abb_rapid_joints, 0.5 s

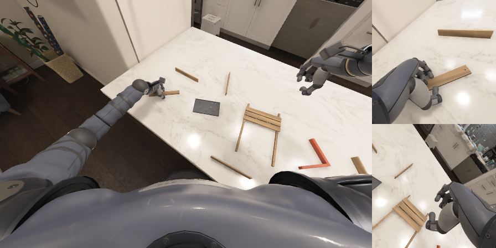R joints -7 77 30 131 67 -89 43, 418 -400 275, 1 0 -100, 98 -20 1, 17, tips 17 25 107, 17 69 108, 7 44 74, -10 40 66, -22 39 59. L joints 39 28 -50 80 33 -50 53, 642 120 -4, 3 -37 -93, -100 -9 0, 11, tips 18 -28 106, 18 -66 107, 6 -44 66, -10 -41 59, -21 -40 53. Torso joints 663. Base. Camera 114 -2 595, 47 -1 -89, -2 -100 0
T_ROB_R: MoveAbsJ [-7.2,76.9,29.6,131.0,67.1,-89.1,43.3], vmax, fine, tool0;
T_ROB_R: g_MoveTo 17.1;
T_ROB_R: Set_thumb [17.0,24.5,106.8];
T_ROB_R: Set_index [16.9,69.3,108.0];
T_ROB_R: Set_middle [6.6,43.8,74.5];
T_ROB_R: Set_ring [-10.1,40.2,65.9];
T_ROB_R: Set_little [-21.5,39.0,59.4];
T_ROB_L: MoveAbsJ [39.5,27.9,-49.7,80.0,33.3,-50.4,53.0], vmax, fine, tool0;
T_ROB_L: g_MoveTo 11.2;
T_ROB_L: Set_thumb [18.0,-28.4,105.9];
T_ROB_L: Set_index [17.8,-65.6,107.1];
T_ROB_L: Set_middle [6.3,-43.6,65.7];
T_ROB_L: Set_ring [-9.8,-41.0,58.7];
T_ROB_L: Set_little [-20.8,-39.9,52.9];
Set_torso [662.6];
Set_base [0.0,0.0,0.0];

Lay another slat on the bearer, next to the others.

T_ROB_R: MoveAbsJ [-7.2,76.8,29.7,131.0,67.1,-89.1,43.3], vmax, fine, tool0;
T_ROB_R: Set_thumb [17.4,23.9,107.2];
T_ROB_R: Set_index [17.0,69.0,107.9];
T_ROB_R: Set_middle [6.6,43.9,73.7];
T_ROB_R: Set_ring [-10.2,40.2,65.7];
T_ROB_R: Set_little [-21.4,38.9,59.0];
T_ROB_L: MoveAbsJ [40.4,28.8,-49.0,82.8,34.0,-53.3,53.4], vmax, fine, tool0;
T_ROB_L: g_MoveTo 0.0;
T_ROB_L: Set_thumb [17.9,-32.9,104.3];
T_ROB_L: Set_index [18.7,-60.2,105.4];
T_ROB_L: Set_middle [6.3,-44.6,63.3];
T_ROB_L: Set_ring [-9.8,-42.0,55.9];
T_ROB_L: Set_little [-21.0,-41.3,51.2];
